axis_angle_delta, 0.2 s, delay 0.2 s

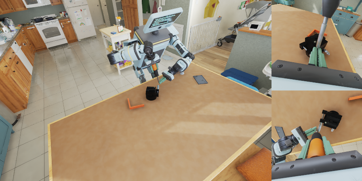R 480 -256 1041, 1 26 -97, -22 -94 -26, 36. L 481 -204 888, 0 -93 -38, -100 1 0, 3. Base. Camera 1274 -815 1617, -71 32 -63, 48 87 -11

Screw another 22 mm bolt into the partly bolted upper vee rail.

right position: 0.0 0.0 -0.1; rotation: -0.01 0.29 -0.96 15.8; gripper: 0.0
left position: 0.0 0.0 0.1; rotation: -1.00 0.05 0.04 0.3; gripper: 0.0
base: 0.0 0.0 0.0
